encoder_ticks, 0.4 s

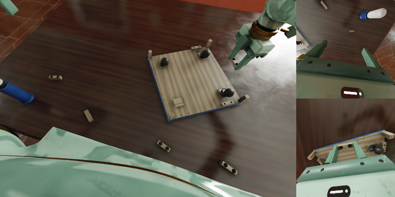R joints 101 31 -93 74 121 -103 -42, 618 -207 832, -1 0 -100, -90 -45 1, 46. L joints 29 116 3 113 161 -118 62, 374 438 1066, 0 0 -100, 0 100 0, 110. Torso joints 210. Base. Camera 184 18 1221, 42 13 -90, 29 -96 0
3196,2406,989,2889,3426,881,1569,46,2379,3370,2080,3336,3877,701,2754,110,210,0,0,2048

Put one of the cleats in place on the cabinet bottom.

3187,2244,1018,2655,3418,865,1468,36,2379,3371,2080,3336,3878,701,2755,110,210,0,0,2048
